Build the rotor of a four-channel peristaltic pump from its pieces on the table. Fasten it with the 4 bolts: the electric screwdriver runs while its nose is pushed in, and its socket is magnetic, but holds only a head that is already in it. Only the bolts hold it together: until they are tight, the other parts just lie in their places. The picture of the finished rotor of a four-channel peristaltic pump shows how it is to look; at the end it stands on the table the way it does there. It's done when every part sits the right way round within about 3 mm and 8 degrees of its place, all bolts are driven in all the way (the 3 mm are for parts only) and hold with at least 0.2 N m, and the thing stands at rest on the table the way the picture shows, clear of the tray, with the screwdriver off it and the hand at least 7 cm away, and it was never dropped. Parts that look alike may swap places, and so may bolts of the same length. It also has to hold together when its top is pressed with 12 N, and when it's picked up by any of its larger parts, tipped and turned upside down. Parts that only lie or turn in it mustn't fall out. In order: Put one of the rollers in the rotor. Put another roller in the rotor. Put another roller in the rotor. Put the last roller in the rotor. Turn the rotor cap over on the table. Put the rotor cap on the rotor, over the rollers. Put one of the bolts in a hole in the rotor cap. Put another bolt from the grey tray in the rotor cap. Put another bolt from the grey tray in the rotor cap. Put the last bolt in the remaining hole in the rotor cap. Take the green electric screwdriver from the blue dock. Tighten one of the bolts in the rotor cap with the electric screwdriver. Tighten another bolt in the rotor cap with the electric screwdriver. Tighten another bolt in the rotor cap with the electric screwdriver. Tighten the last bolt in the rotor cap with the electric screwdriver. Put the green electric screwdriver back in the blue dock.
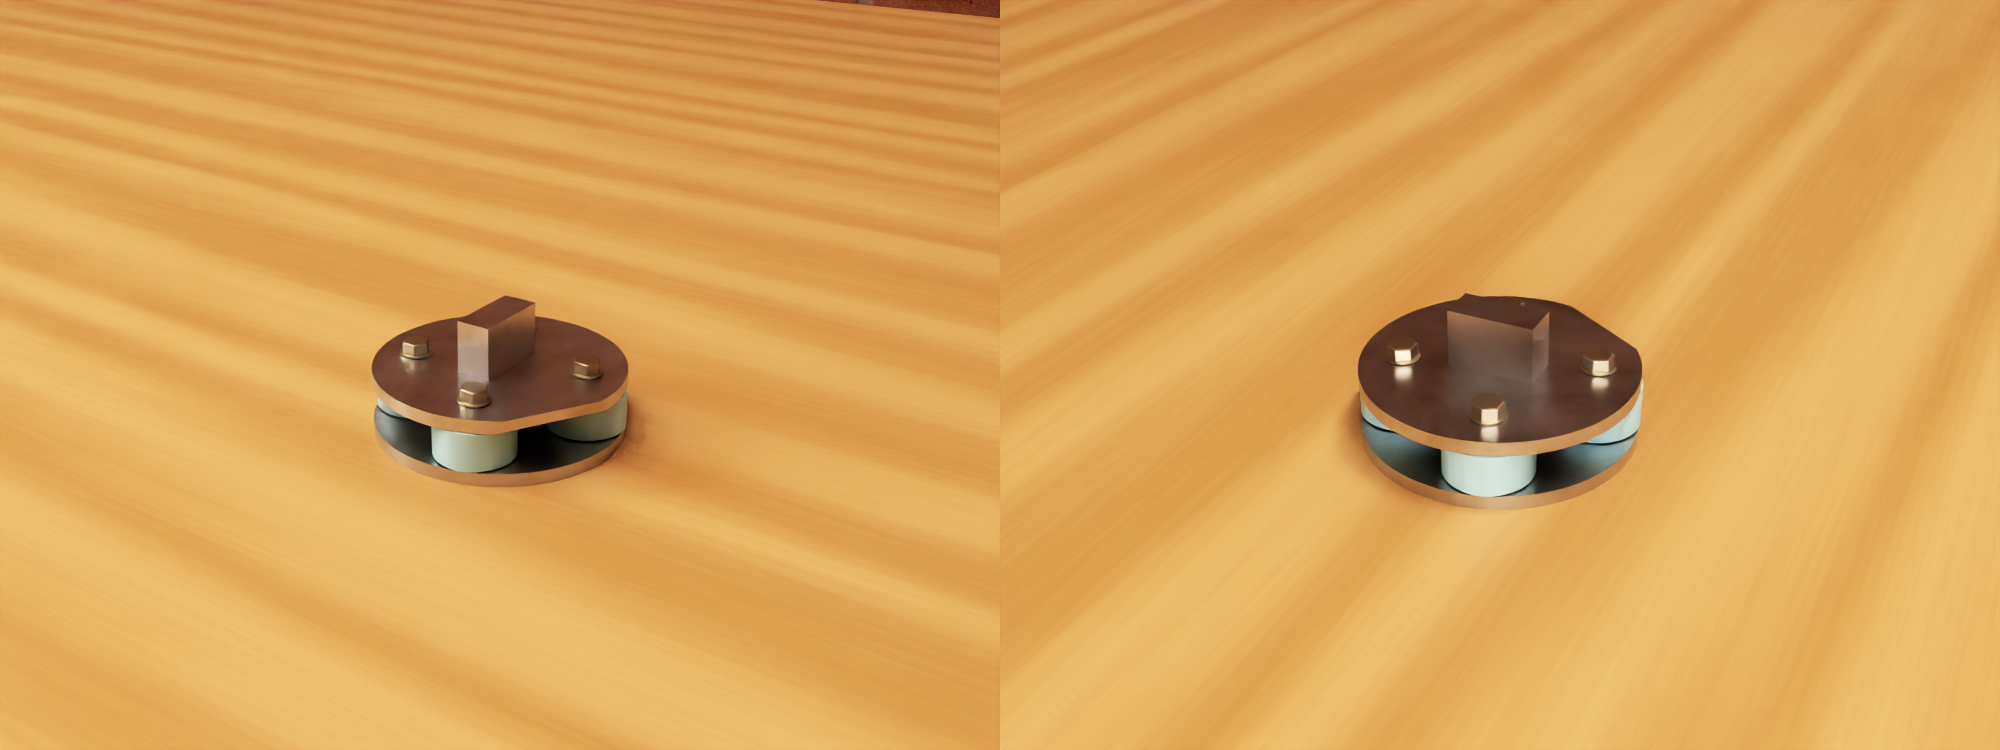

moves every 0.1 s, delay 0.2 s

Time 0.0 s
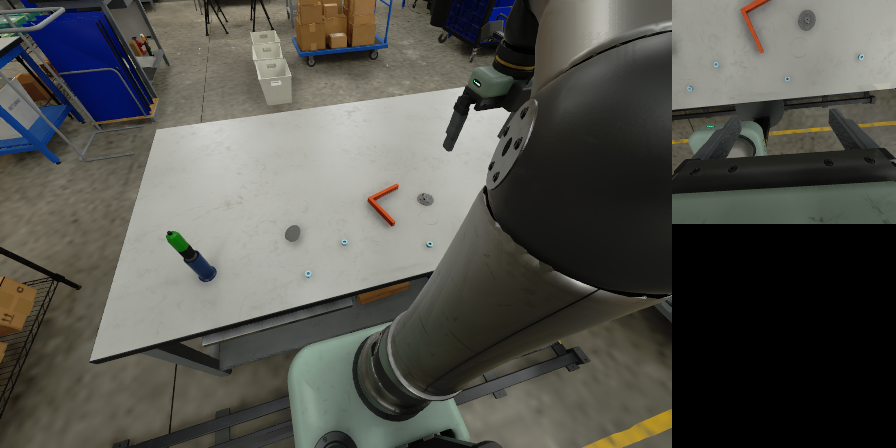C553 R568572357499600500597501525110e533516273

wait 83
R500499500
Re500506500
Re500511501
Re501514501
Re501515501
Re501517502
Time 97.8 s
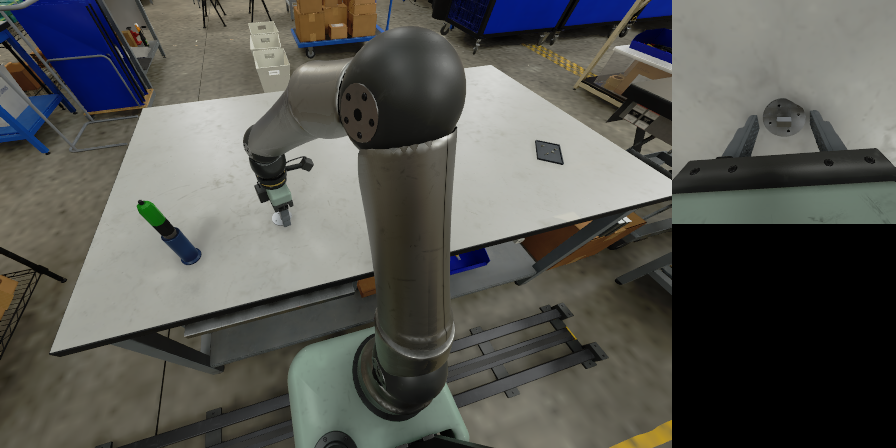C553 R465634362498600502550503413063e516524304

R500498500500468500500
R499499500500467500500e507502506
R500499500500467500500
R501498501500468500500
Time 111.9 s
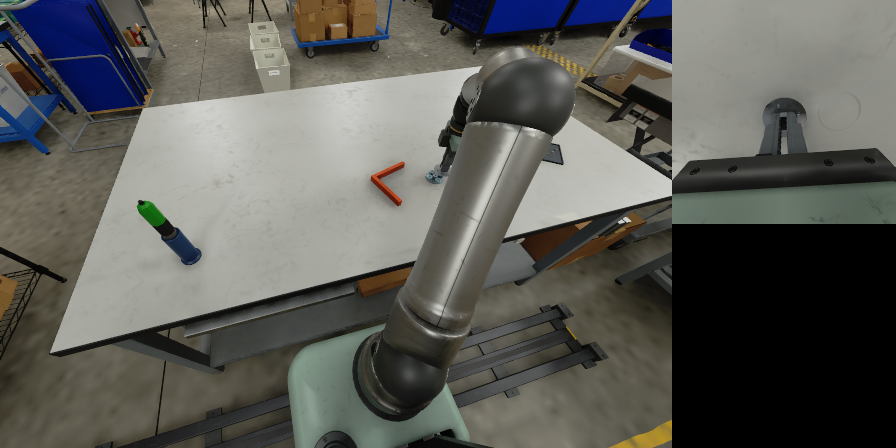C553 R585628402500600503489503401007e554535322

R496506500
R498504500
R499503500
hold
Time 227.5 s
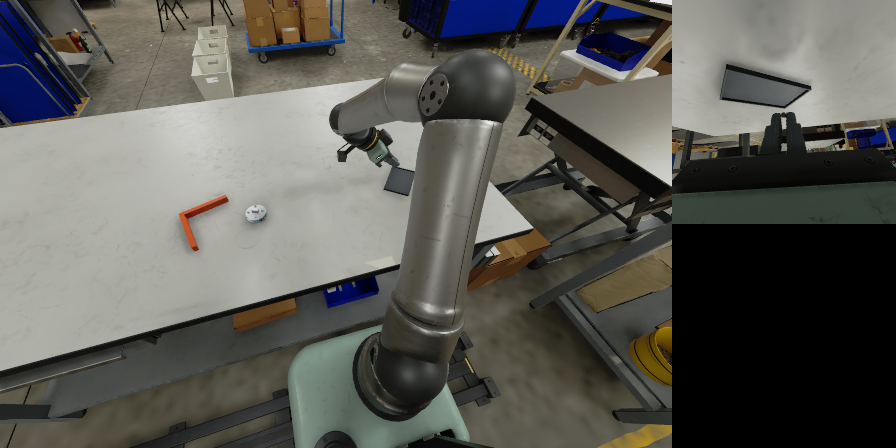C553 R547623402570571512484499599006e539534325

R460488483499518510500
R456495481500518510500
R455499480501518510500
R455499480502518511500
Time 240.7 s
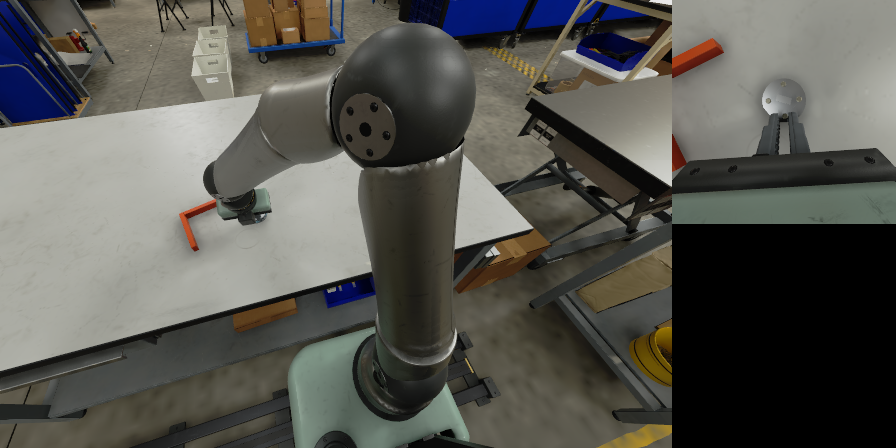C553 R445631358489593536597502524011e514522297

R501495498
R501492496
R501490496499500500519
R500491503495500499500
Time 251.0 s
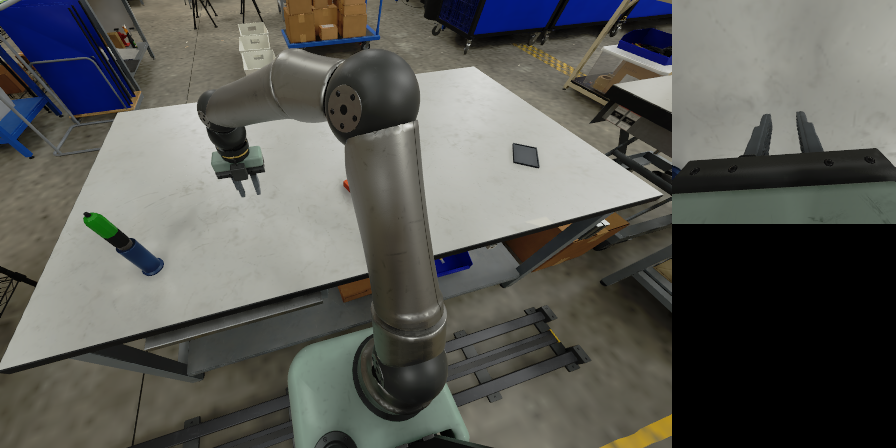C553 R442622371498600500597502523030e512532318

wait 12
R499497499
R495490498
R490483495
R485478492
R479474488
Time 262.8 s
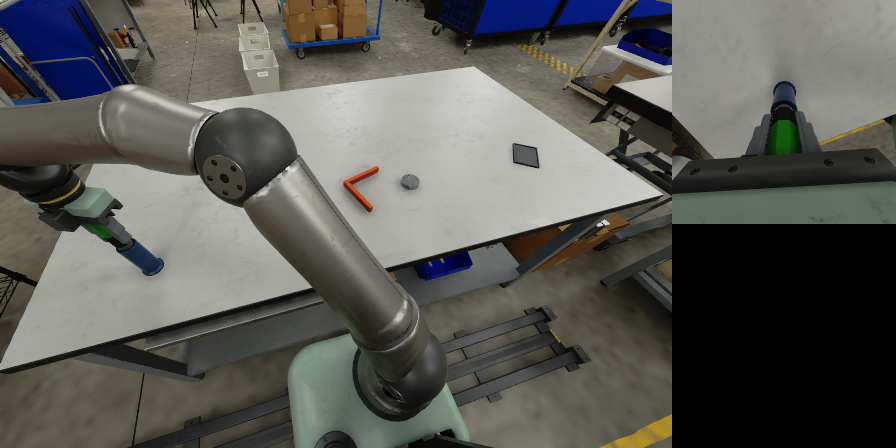C553 R389606323497600500599503489027e479540304

R500471498
R500463498
R501459499
R503459501
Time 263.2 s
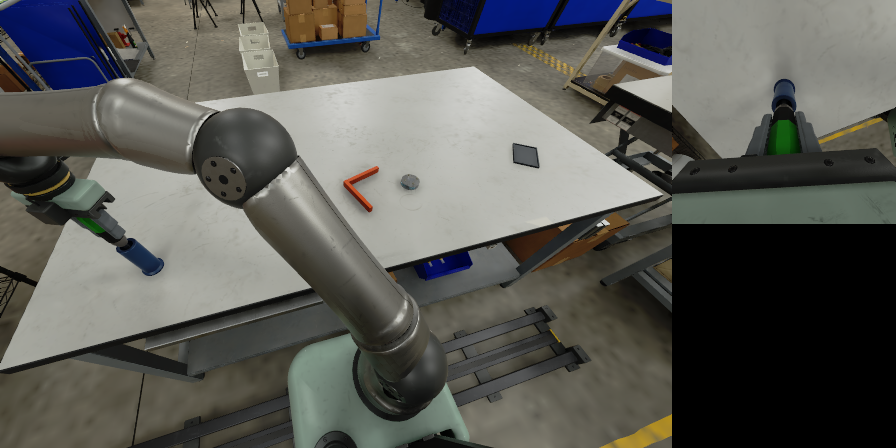C553 R389599323497600500599503489027e479539303

R509465504
R516473508
R526482512
R536492516e534481503
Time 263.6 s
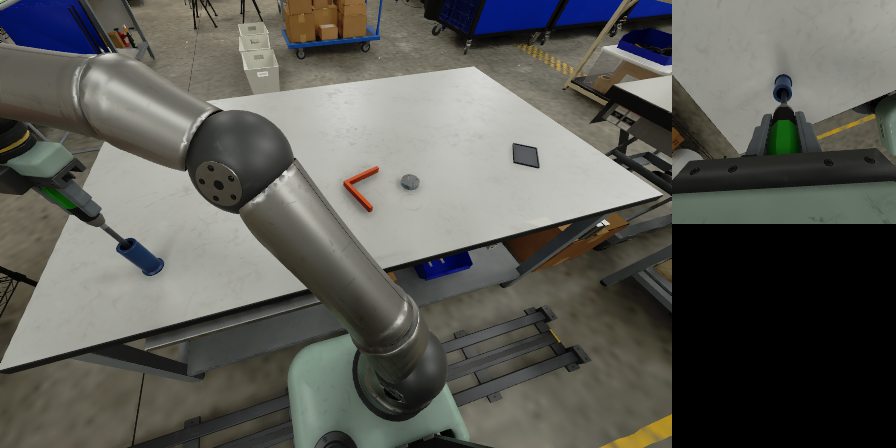C553 R391582323497600500599503489027e480538301

R542498518
R544502520
R544503520
R545503521
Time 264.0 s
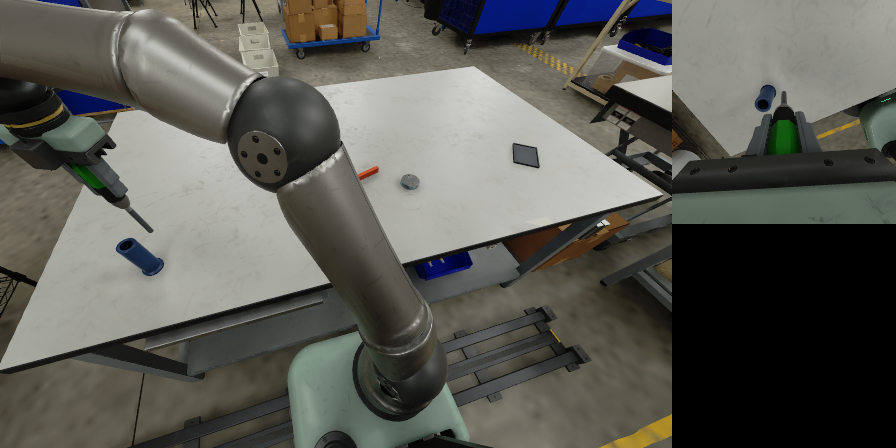C553 R406578330497600500599503489027e493530302

R545503521
R545503521
R544504521
R544504520
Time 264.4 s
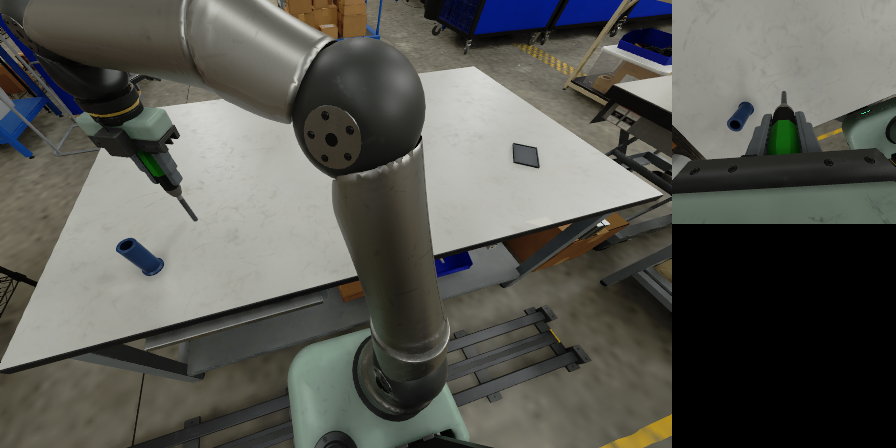C553 R425580339497600500599503489027e508523297

R544504519
R545503520
R545502520
R544502519
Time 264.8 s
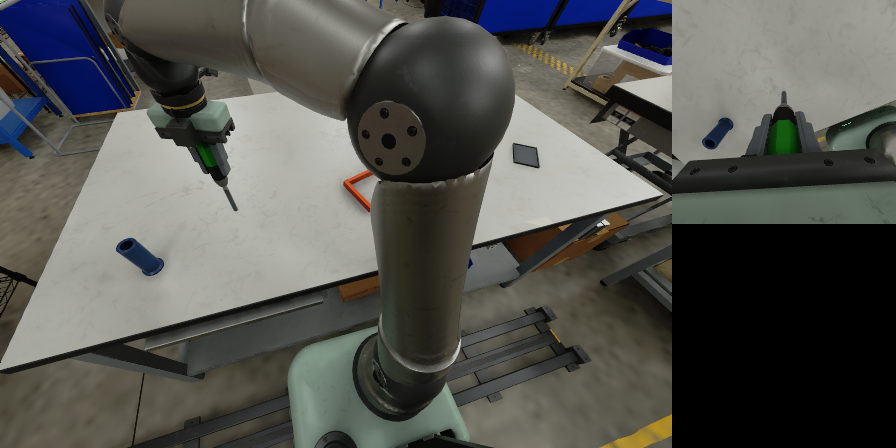C553 R445582348497600500599503489027e518519291

R543503519
R543504520
R544504521
R545503520
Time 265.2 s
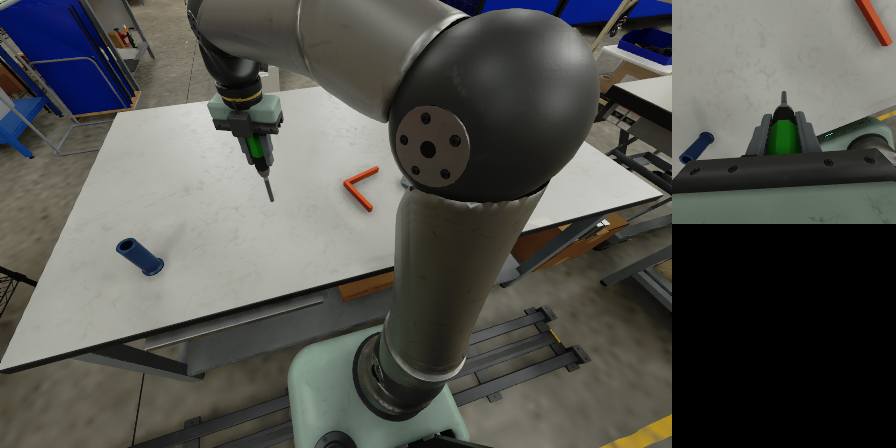C553 R465583357497600500599503489027e523518286

R545503519
R544502519
R544503520
R545504519
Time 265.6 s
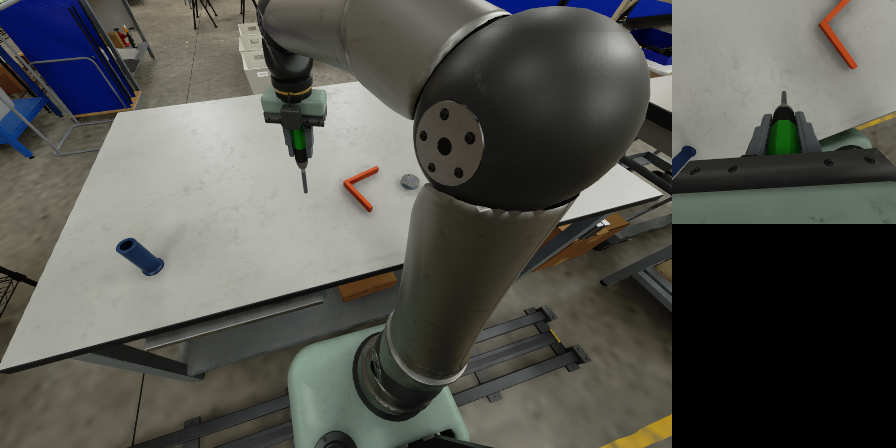C553 R484585366497600500599503489027e526517284

R545505518
R545504518
R545503519
R544503519
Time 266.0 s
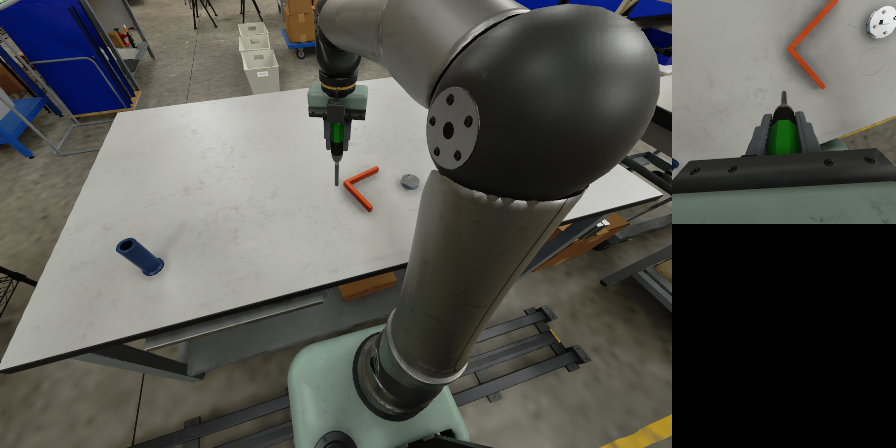C553 R504587374498600500599502489027e529517286

R544505520
R544505520
R544505519
R543504519
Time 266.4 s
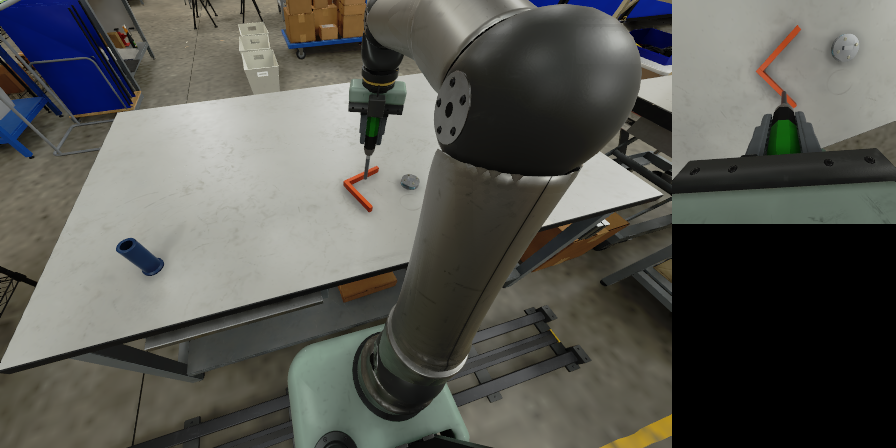C553 R524589383498600500599502489027e532519292

R542505519
R540506517e515507519
R533508514
R525510512
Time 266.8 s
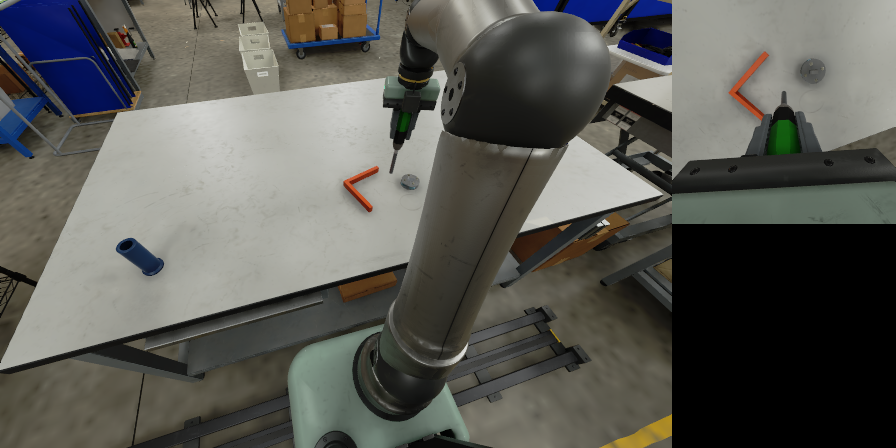C553 R543591392498600500599502489027e536521301

R514511508
R507512504
R502509501
hold
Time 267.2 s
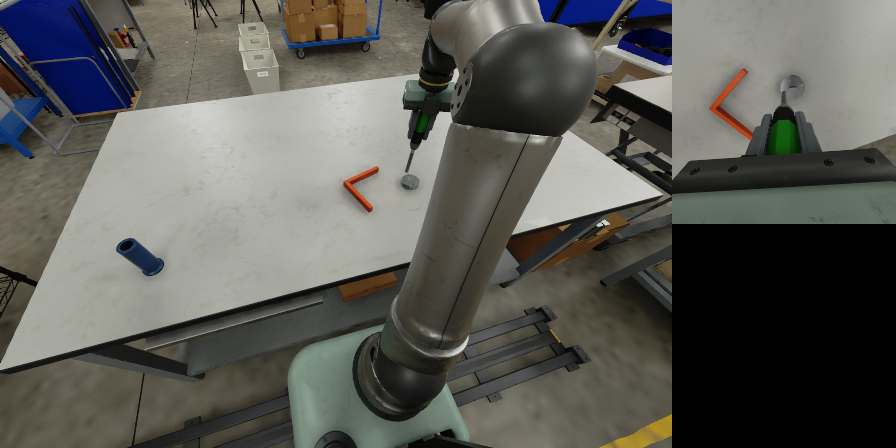C553 R554596397498600500599502489027e541524307

hold
hold
hold
hold
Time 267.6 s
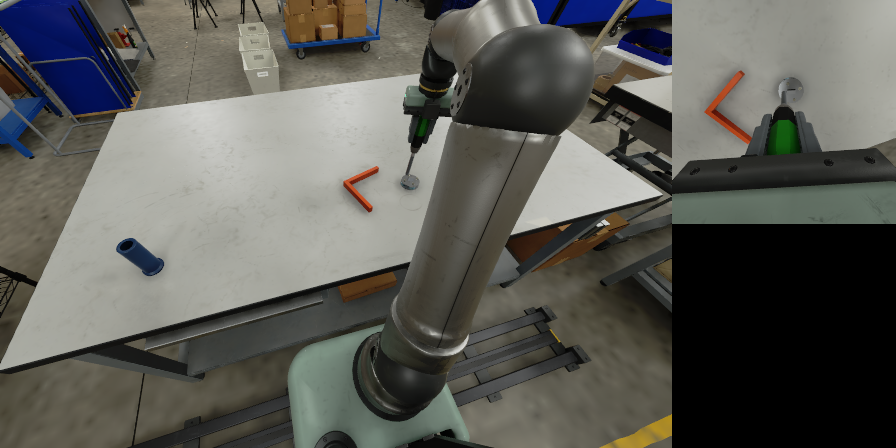C553 R555599397498600501599502489027e541525308

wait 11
R500501498
R498504496
R498506495
R498507495
R499506497
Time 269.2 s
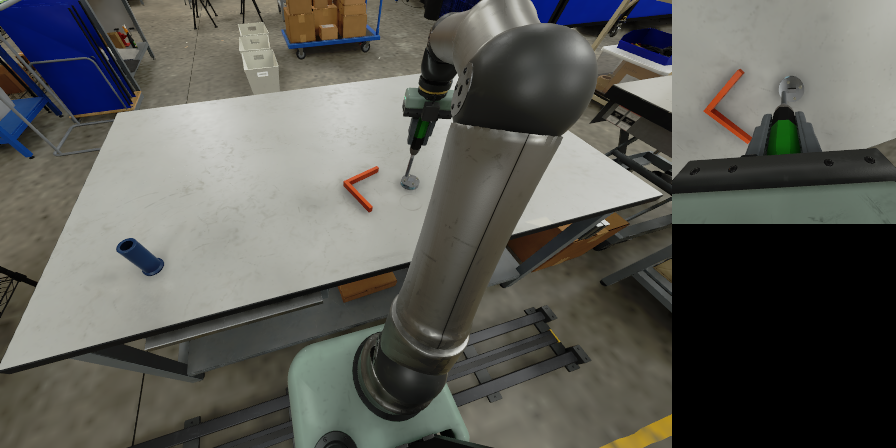C553 R554600396498600501599502489027e541524307

R499504499
R500502500
R500502500
hold
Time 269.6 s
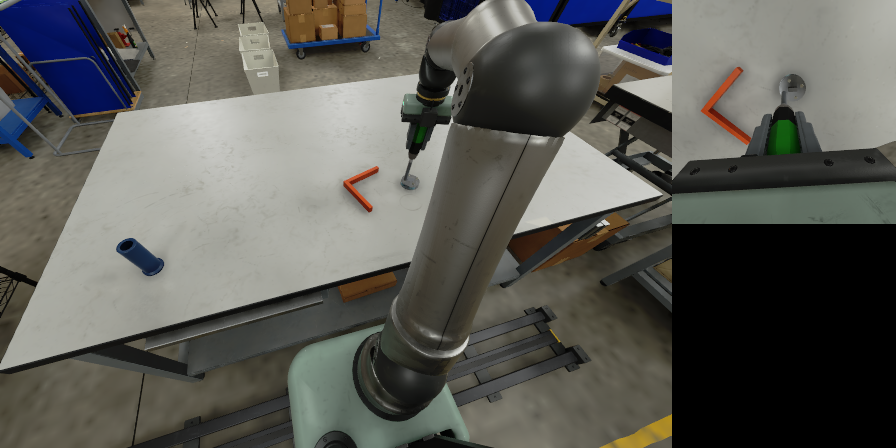C553 R554602395498600501599502489027e541524306

hold
hold
hold
hold
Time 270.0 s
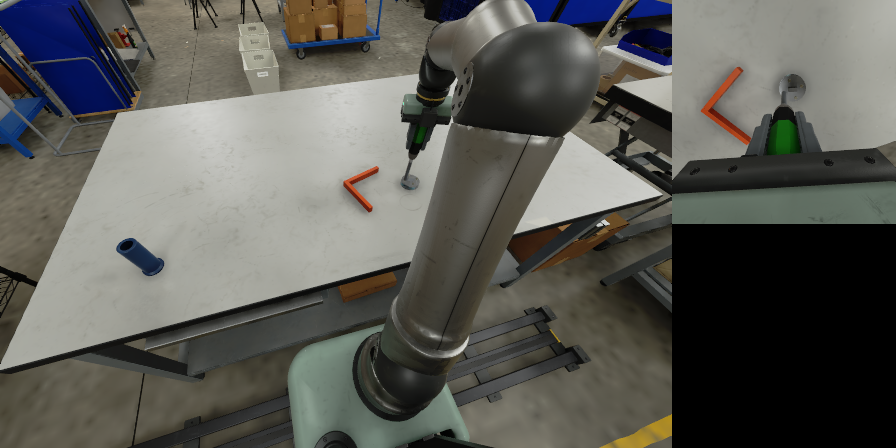C553 R554602395498600501599502489027e541524306

hold
hold
hold
hold
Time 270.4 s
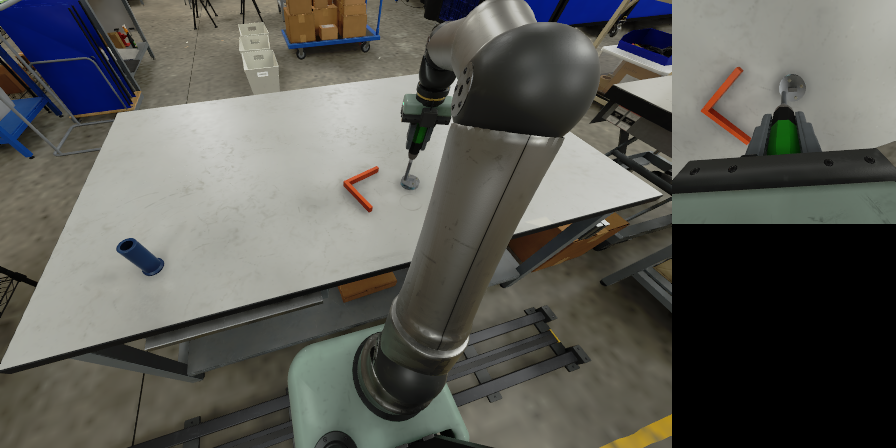C553 R554602395498600501599502489027e541524307

hold
hold
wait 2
R500503500
R500504500
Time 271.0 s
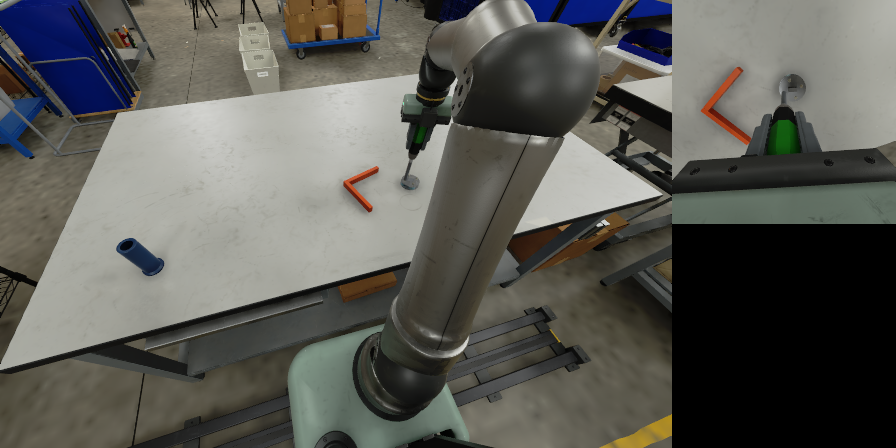C553 R554602395498600501599502489027e541524306

R500505500
R500505500500500500500
hold
hold
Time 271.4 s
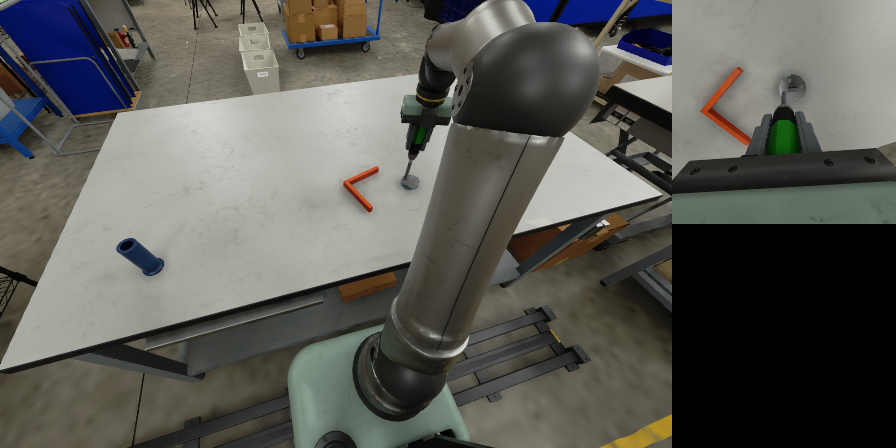C553 R554603395498600501599502489027e541524307

hold
hold
hold
R500502499
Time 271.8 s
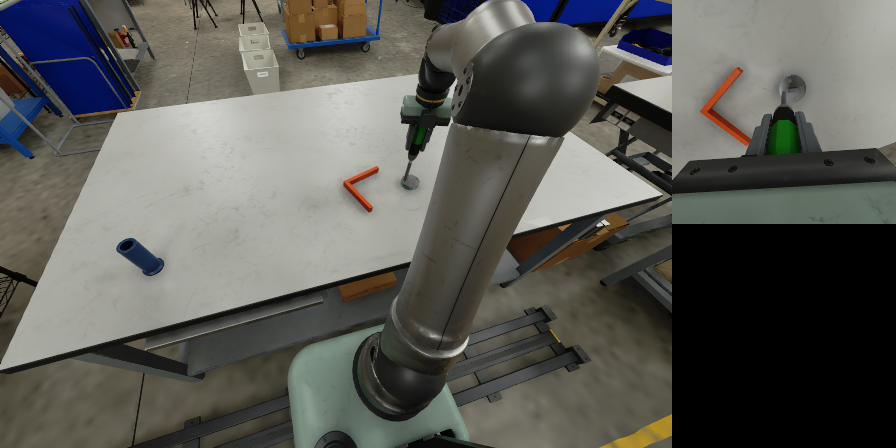C553 R554603395498600501599502489027e541524307

R500500499
R500499500
R500500500
hold
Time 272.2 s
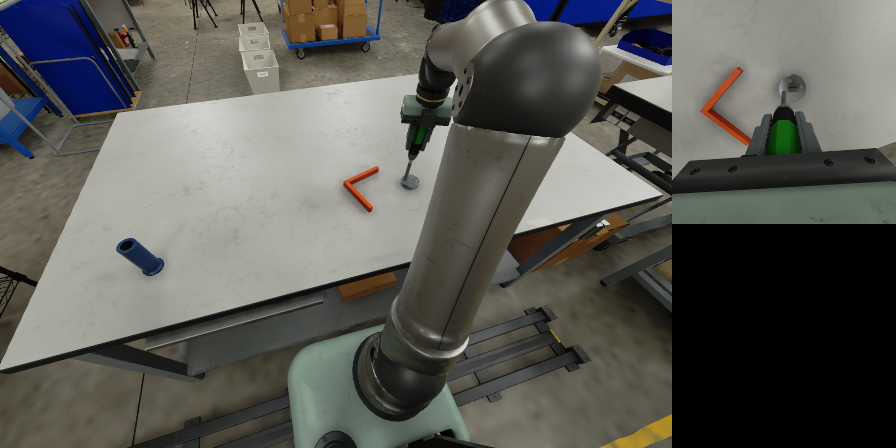C553 R554603395498600501599502489027e541524306

hold
hold
hold
hold
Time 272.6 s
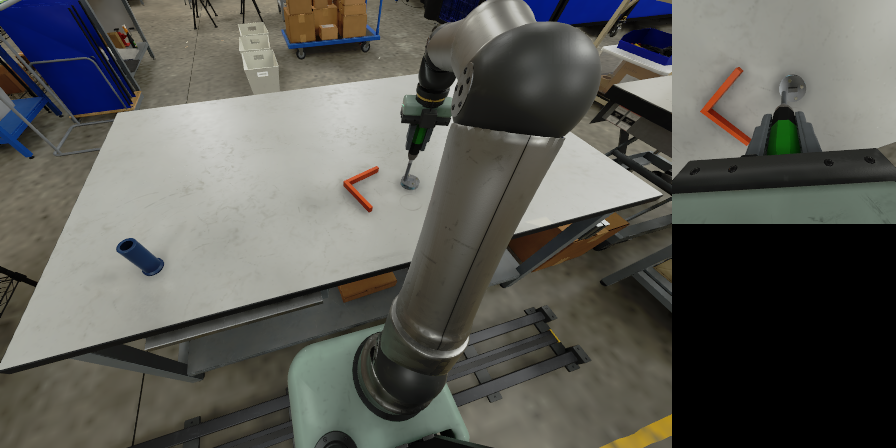C553 R554603395498600501599502489027e541524306

hold
hold
hold
hold
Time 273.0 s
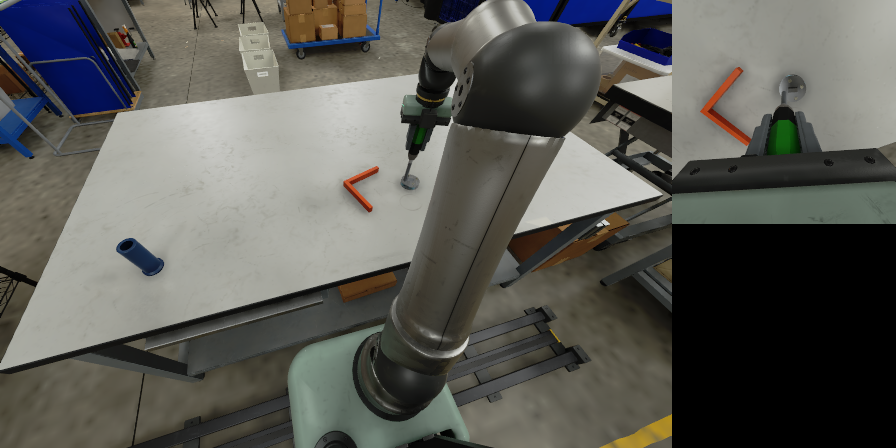C553 R554603395498600501599502489027e541524306

hold
hold
R500501500
R499503500
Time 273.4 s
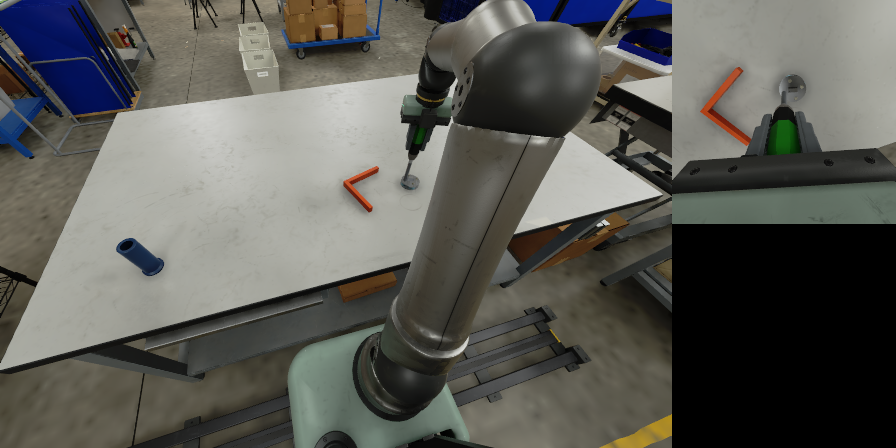C553 R554603395498600501599502489027e541524306

R500505500
R500506499500500500500
hold
hold
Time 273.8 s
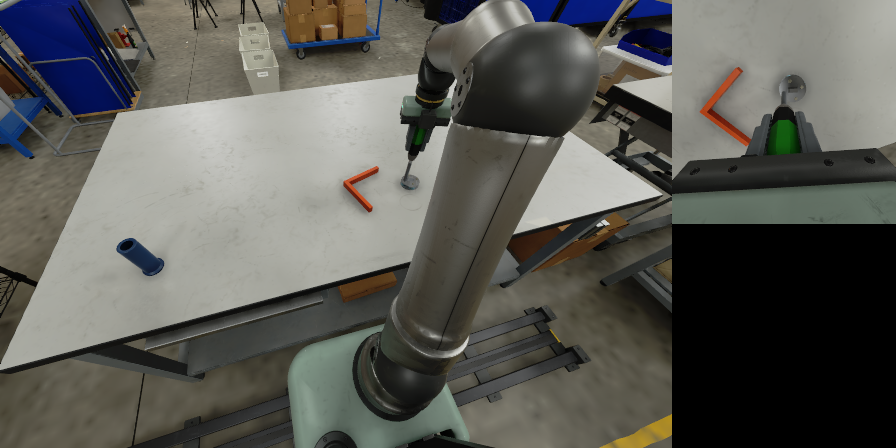C553 R554603395499600501599502489027e541524306

hold
hold
hold
hold
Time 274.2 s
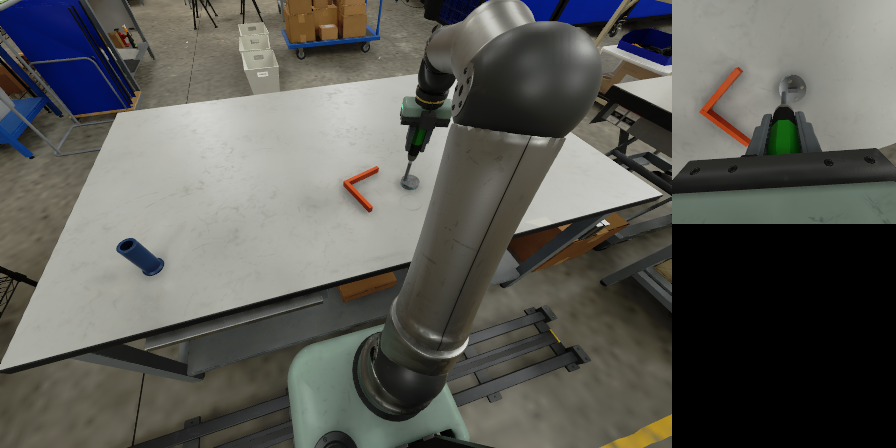C553 R554604395499600502599502489027e541524306

hold
R500503500
R500502500
R500500499
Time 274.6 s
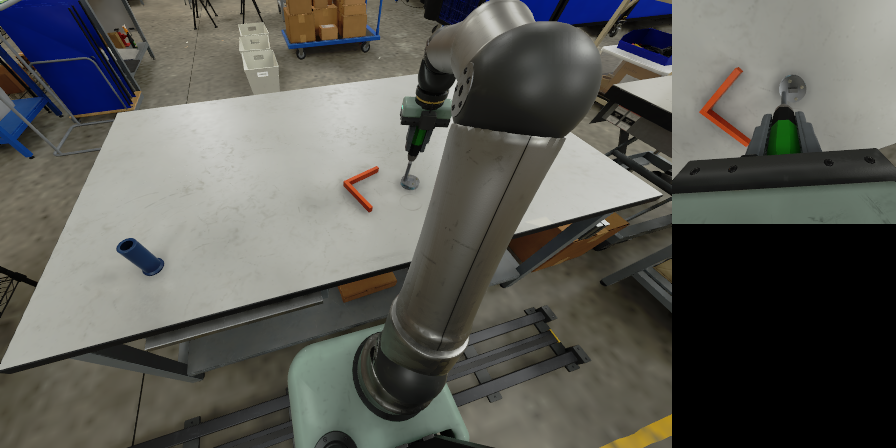C553 R554604395499600502599502489027e541524306

R500500499
hold
hold
hold
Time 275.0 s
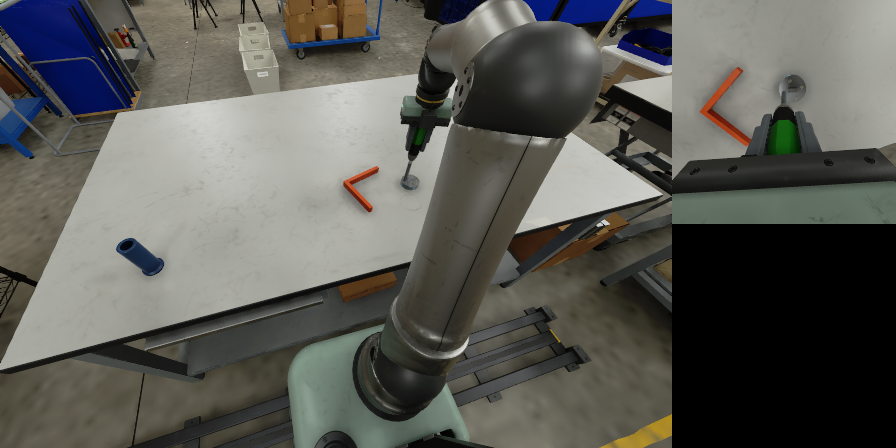C553 R554603395499600502599502489027e541524306

hold
hold
hold
hold
hold
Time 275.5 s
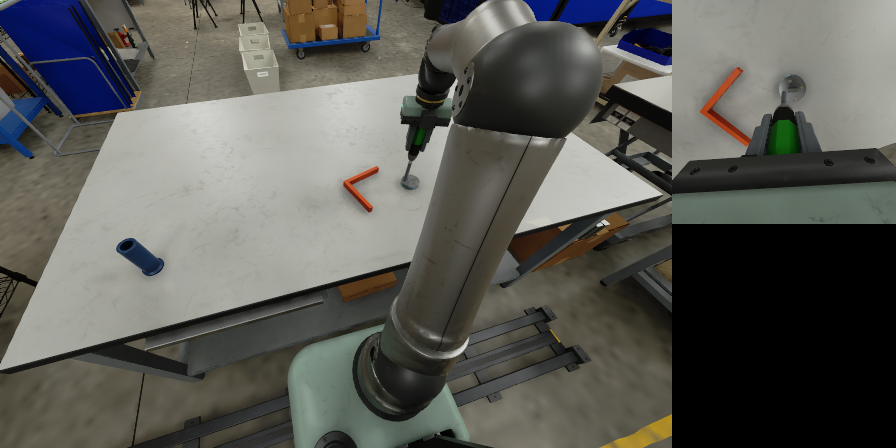C553 R554603395499600502599502489027e541524306

hold
hold
hold
hold
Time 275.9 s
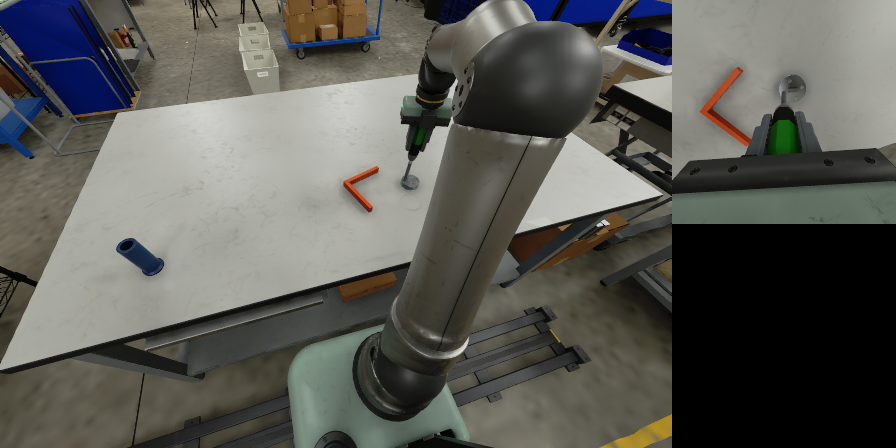C553 R554603395499600502599502489027e541524306

hold
hold
hold
hold
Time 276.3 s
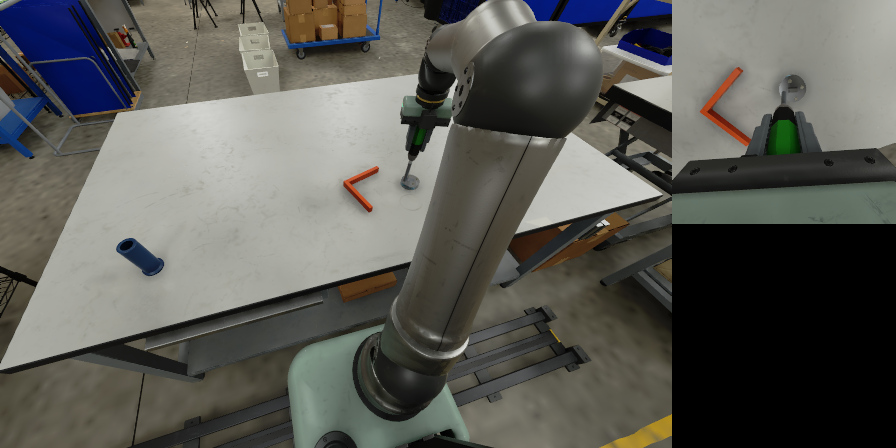C553 R554603395499600502599502489027e541524306

hold
hold
hold
hold
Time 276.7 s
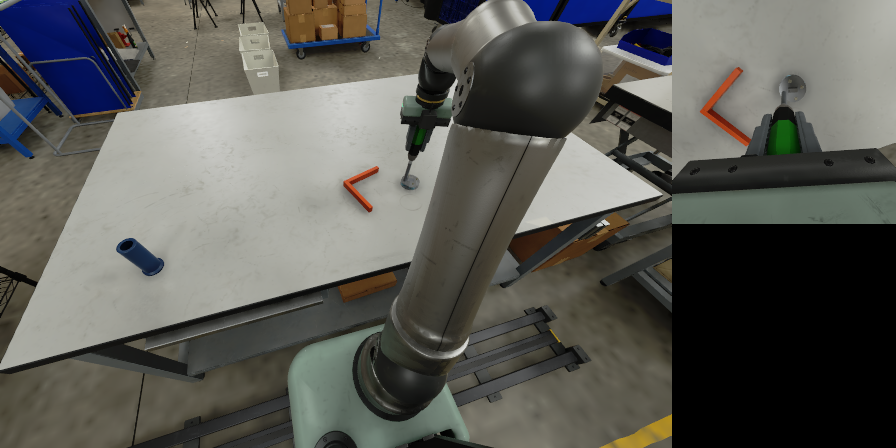C553 R554603395499600502599502489027e541524306

hold
hold
hold
hold
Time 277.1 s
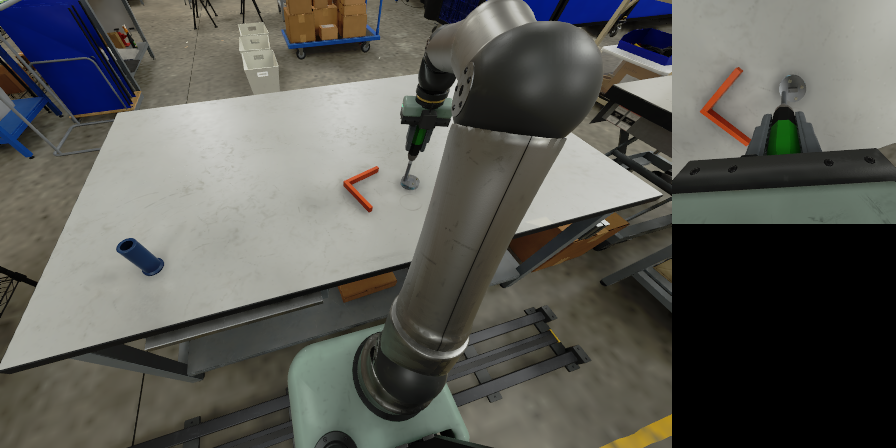C553 R554603395499600502599502489027e541524306

hold
hold
hold
hold
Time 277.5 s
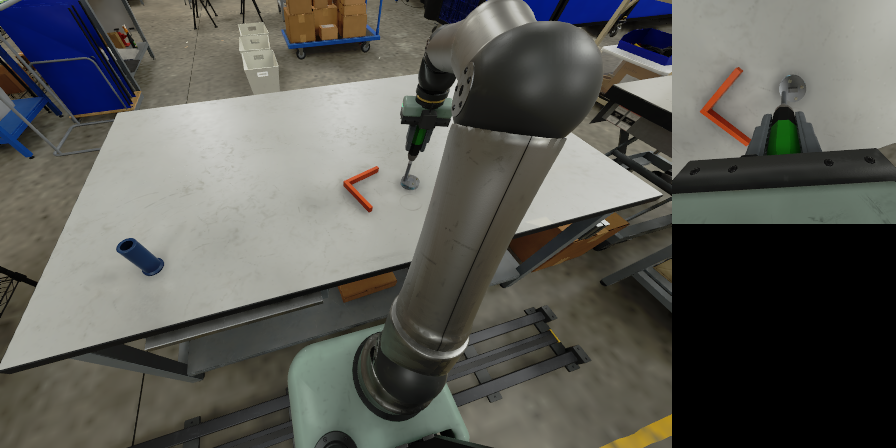C553 R554603395499600502599502489027e541524306

hold
hold
hold
hold
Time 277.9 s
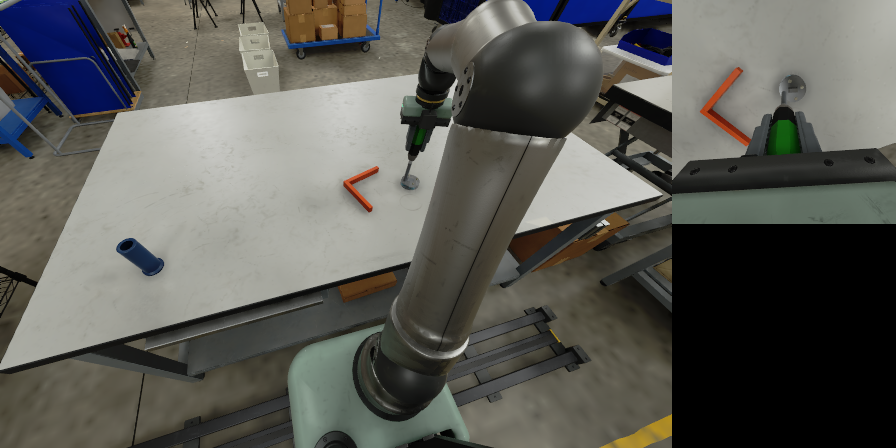C553 R554603395499600502599502489027e541524306

hold
hold
hold
hold
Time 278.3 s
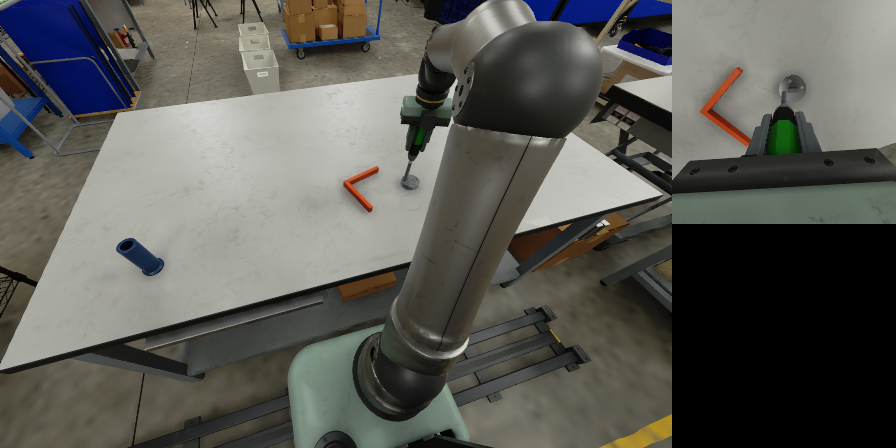C553 R554603395499600502599502489027e541524306

hold
hold
hold
hold
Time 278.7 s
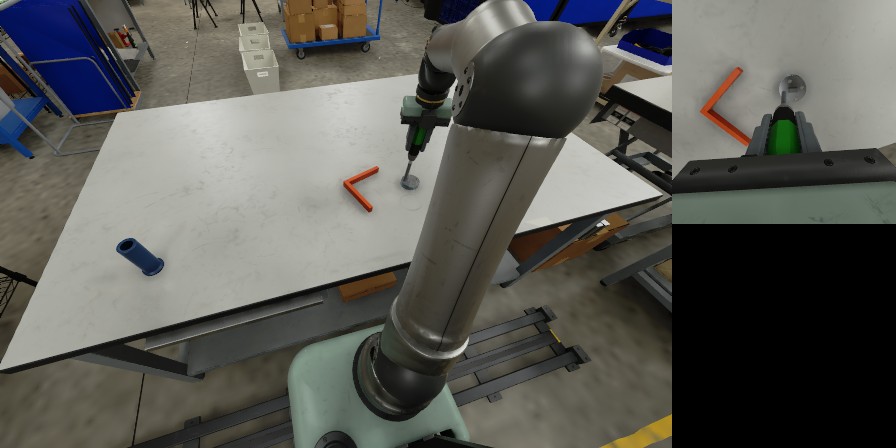C553 R554603395499600502599502489027e541524306

hold
hold
hold
hold
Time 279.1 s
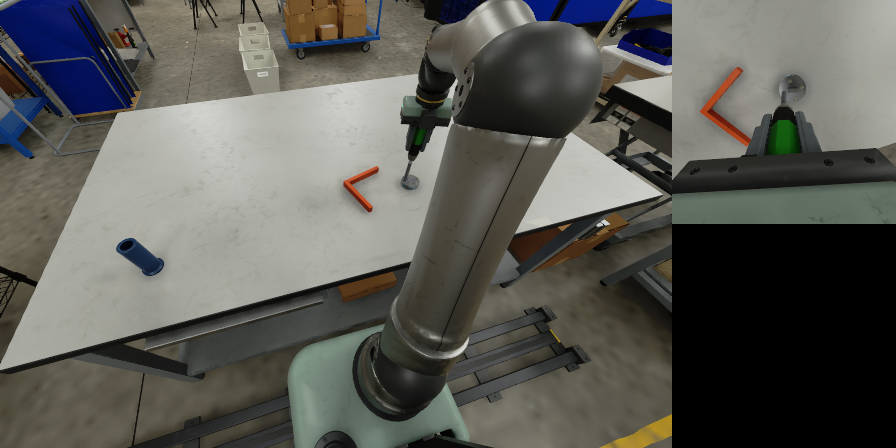C553 R554603395499600502599502489027e541524306

hold
hold
hold
hold
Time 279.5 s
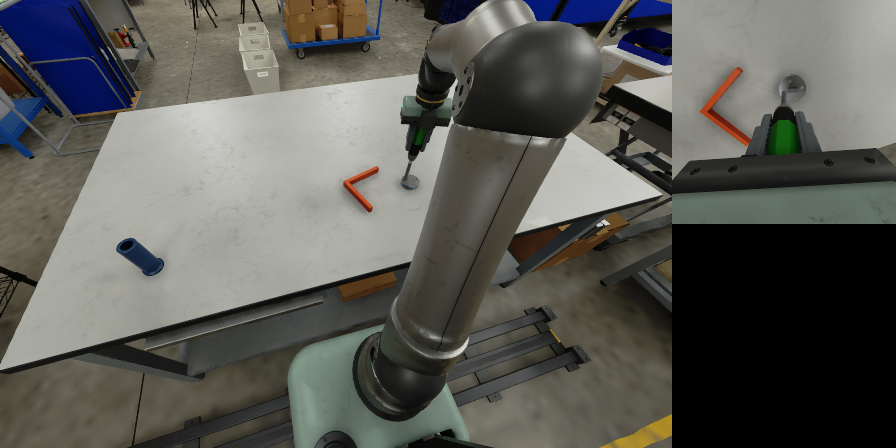C553 R554603395499600502599502489027e541524306

hold
hold
R497501499
R492500497
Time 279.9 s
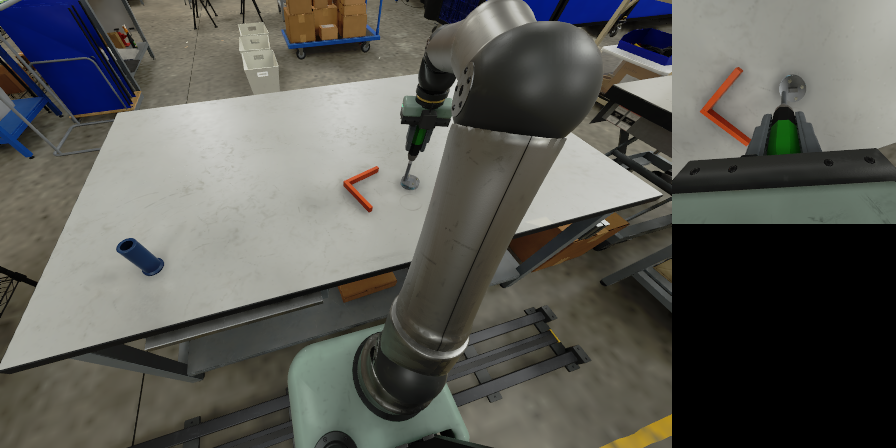C553 R554603395499600502599502489027e541524306

R484499494
R478499491
R473498490
R468498489
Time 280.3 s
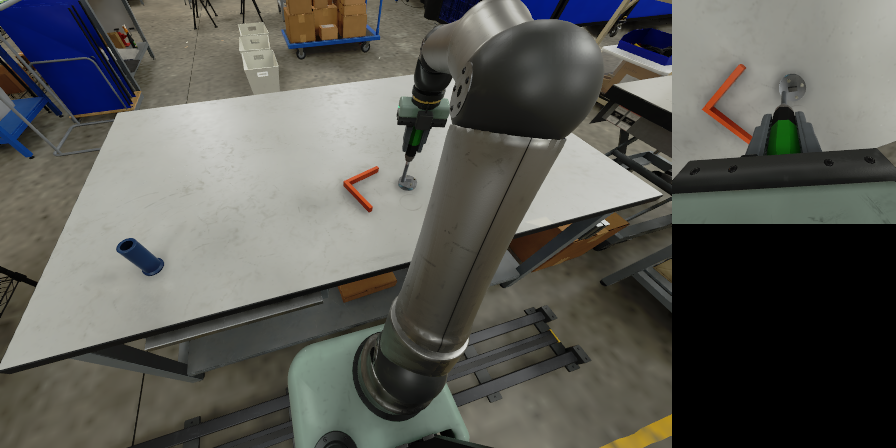C553 R551603394499600501599501489027e539523304

R467499491
R468499493
R469499497
R470499500
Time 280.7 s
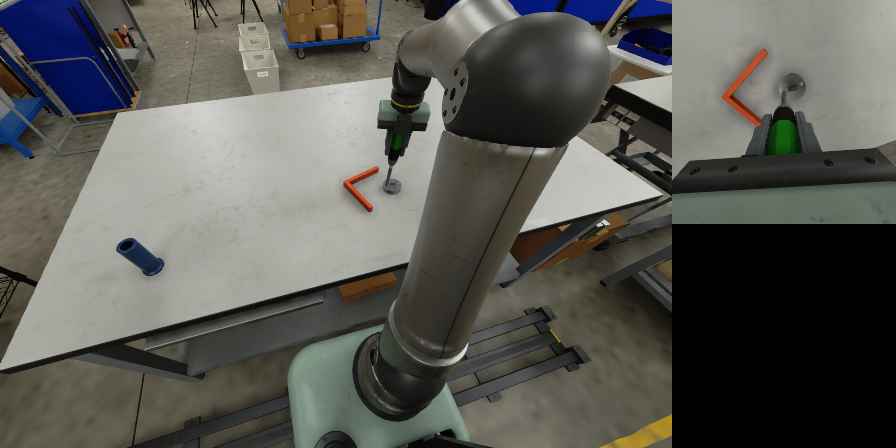C553 R537603389498600501599502489027e536521300

R474499502
R477499502
R483499502
R488499501
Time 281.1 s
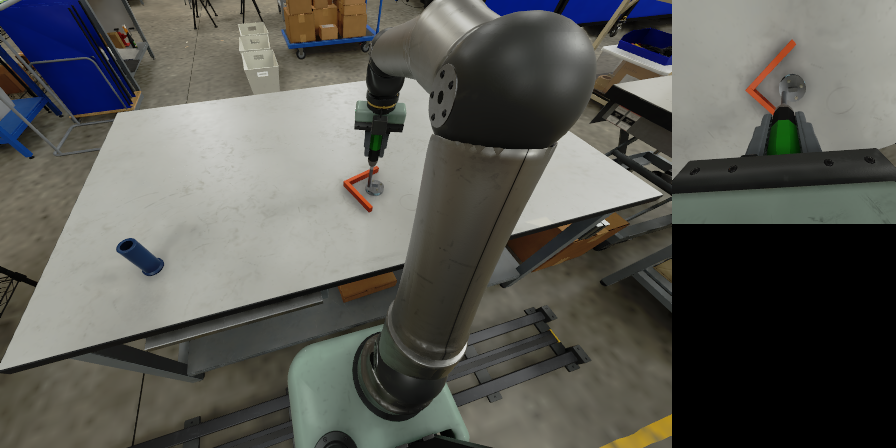C553 R525603389498600501599502489027e533521300

R494499501
hold
R500499500
hold
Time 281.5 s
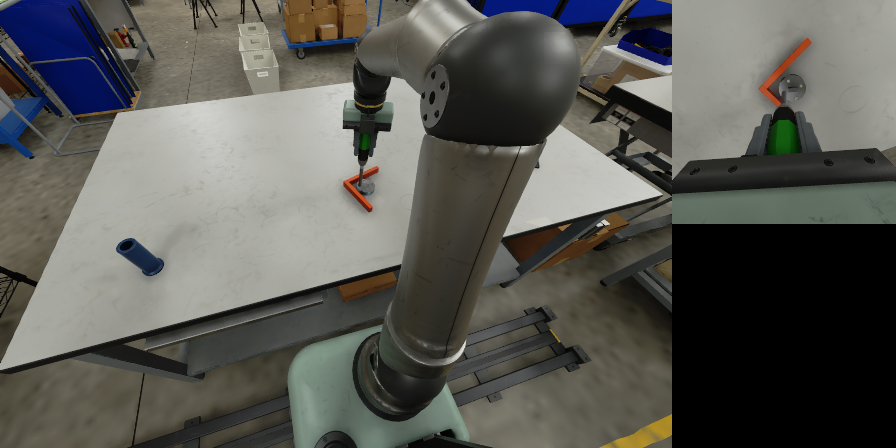C553 R519603389498600501599502489027e532521301

hold
hold
hold
hold
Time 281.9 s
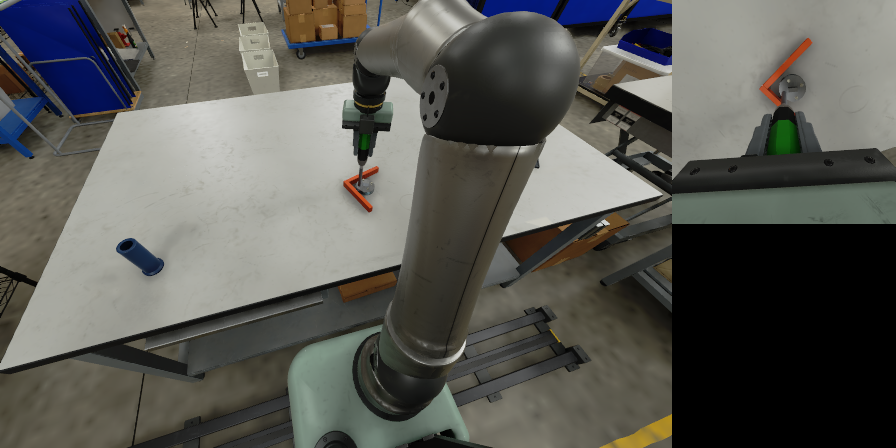C553 R519603389498600501599502489027e532521300

hold
hold
hold
hold
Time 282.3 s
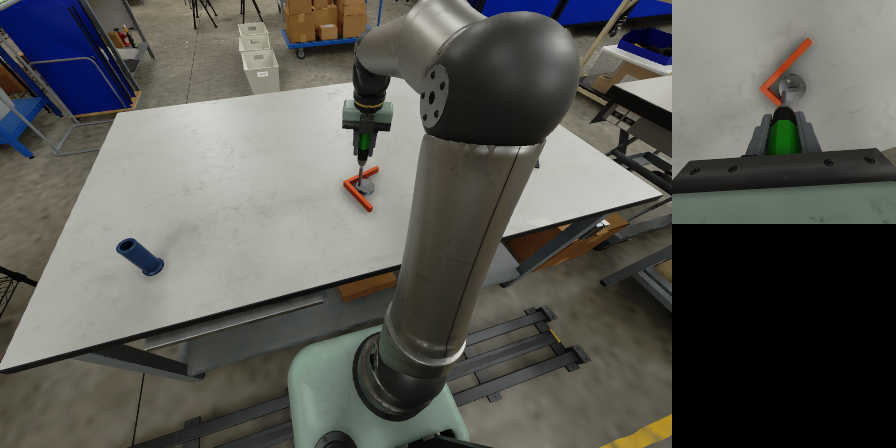C553 R519603389498600501599502489027e532521300

hold
hold
hold
hold
